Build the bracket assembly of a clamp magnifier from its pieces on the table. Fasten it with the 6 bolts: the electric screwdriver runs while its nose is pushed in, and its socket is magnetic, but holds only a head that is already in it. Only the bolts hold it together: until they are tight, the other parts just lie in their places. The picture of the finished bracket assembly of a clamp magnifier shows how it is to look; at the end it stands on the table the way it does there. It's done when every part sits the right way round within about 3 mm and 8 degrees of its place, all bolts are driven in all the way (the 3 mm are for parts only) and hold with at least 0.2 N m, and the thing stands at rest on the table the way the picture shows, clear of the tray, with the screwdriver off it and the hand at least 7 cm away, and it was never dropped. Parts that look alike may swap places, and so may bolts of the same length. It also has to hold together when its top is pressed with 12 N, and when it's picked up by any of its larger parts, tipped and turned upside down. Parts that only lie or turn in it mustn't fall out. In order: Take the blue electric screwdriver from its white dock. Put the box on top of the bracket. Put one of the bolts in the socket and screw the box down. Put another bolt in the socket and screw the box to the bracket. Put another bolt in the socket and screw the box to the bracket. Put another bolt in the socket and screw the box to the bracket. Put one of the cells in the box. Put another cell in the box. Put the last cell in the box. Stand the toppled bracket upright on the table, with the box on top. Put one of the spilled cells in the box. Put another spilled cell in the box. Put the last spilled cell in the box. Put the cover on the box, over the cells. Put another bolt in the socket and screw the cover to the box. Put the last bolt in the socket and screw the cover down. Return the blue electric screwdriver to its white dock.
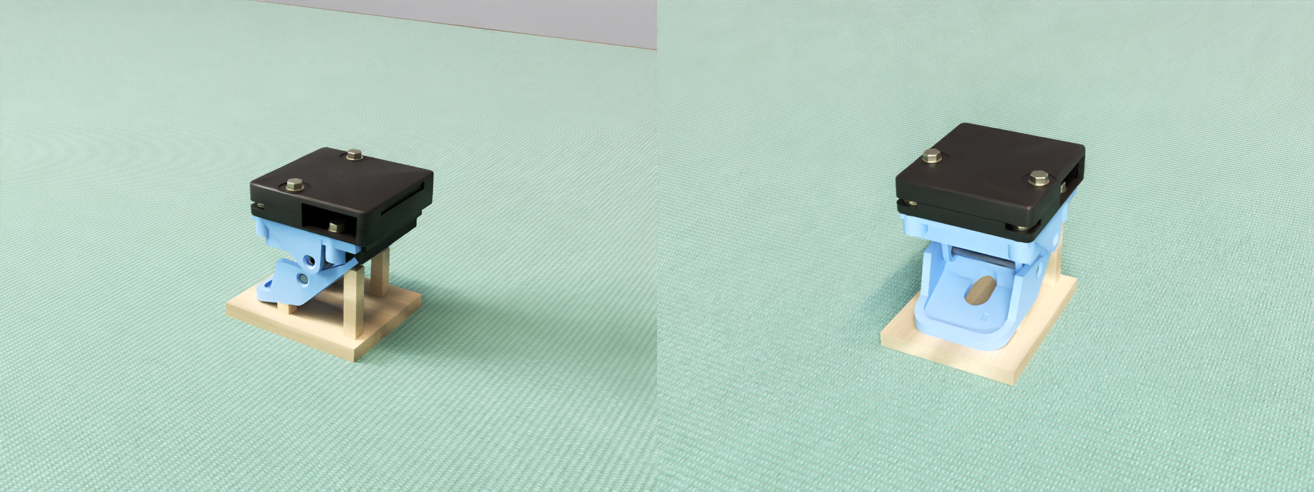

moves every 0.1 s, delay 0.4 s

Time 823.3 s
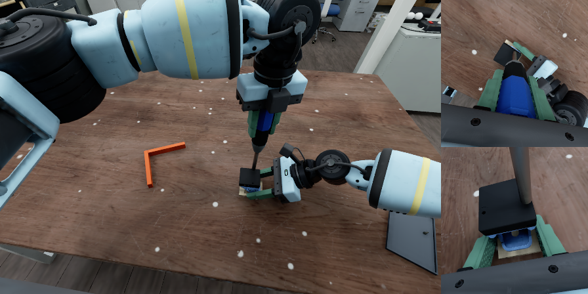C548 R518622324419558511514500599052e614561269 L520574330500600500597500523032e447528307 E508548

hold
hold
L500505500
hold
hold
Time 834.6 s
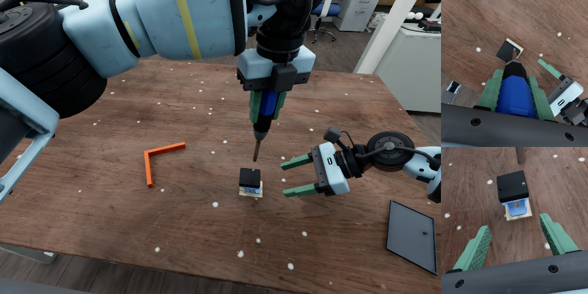C548 R543607319425566508510500599070e628549255 L520564330500600500597500523032e448525306 E508548

R552509481499494483460
R552509481499494483466
R552508480500494483500
R551507480501494483500e508493478 L500497498
R551507481501495483500 L499494493
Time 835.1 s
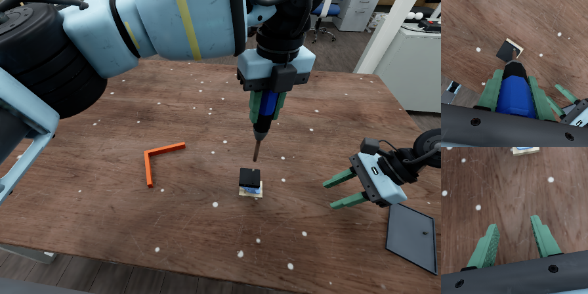C548 R570610309447585501500499600031e635542244 L520564330500600500597500523032e448525306 E508548

R551507482501495483500 L499489486
R552507483501494483500 L500483478e495483497
R551507484501494484500 L501476471
R547508484502495485500 L499474469e496479495
R538509487502496487500 L498478472e495478493
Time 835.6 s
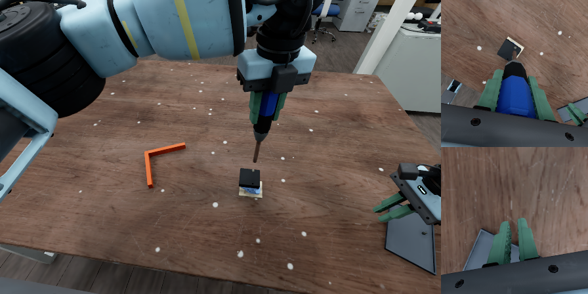C548 R598615299476597498489499599011e640540232 L519563327500600500597500523032e447525307 E508548

R520508494501497492500e501502492 L499483480e496479493
R506507499 L500488488
R501504501
hold
R500500500
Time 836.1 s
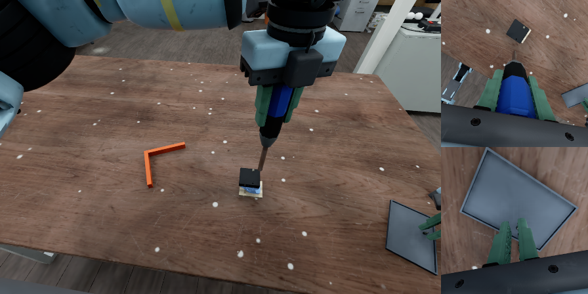C548 R620619292499600500480500598011e642541222 L519551313500600500597500523032e444512304 E508548

hold
hold
hold
hold
hold
hold
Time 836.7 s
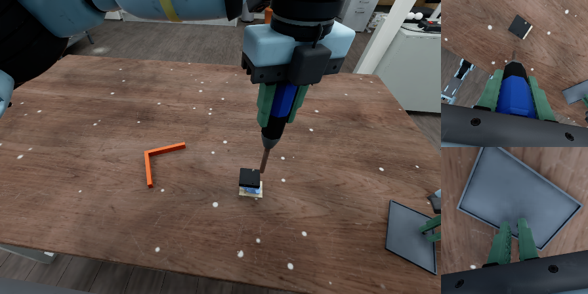C548 R620620292500600500480500598011e642541222 L519550312500600500597500523032e444512303 E508548

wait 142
R500495502500498500500
R500490504500496500500
R500495503501496500500
R500504501
R500506500
hold
hold
hold
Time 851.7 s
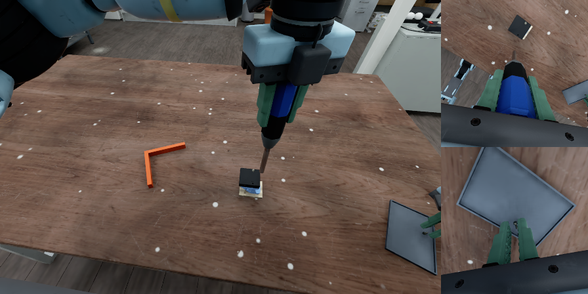C548 R620618293500600501476499597011e642541223 L519550312500600500597500523032e444512303 E508548

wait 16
R500502500
R500505500
R500506500499501500500
R500505500
R500505500
